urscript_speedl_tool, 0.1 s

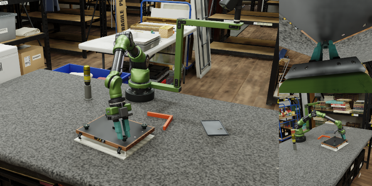R -60 654 1196, 19 93 -32, 83 1 55, 24. Camera 731, 0 36 93, 100 -1 0

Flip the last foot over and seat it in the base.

speedl(in_tool([0.015, 0.004, 0.015, -0.11, 0.03, 0.04]), a=5)
rq_move(255)
